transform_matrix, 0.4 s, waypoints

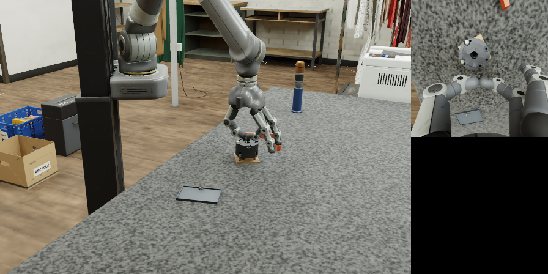R 414 -364 853, 3 5 -100, 85 -53 0, 0, tips 0 -13 158, 30 95 176, 0 10 160, -30 95 176. Base. Camera 195 -1605 1339, 7 93 -36, 100 -7 0
matrix: 0.527 0.849 0.033 0.414 0.848 -0.528 0.048 -0.364 0.058 0.002 -0.998 0.853; gripper: 0.000; thumb: 0.000 -0.013 0.158; index: 0.030 0.095 0.176; middle: 0.000 0.010 0.160; ring: -0.030 0.095 0.176
base: 0.000 0.000 0.000

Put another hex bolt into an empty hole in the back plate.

matrix: 0.451 0.892 0.028 0.421 0.890 -0.452 0.060 -0.357 0.066 -0.002 -0.998 0.847; thumb: 0.000 -0.009 0.156; middle: 0.000 0.004 0.157
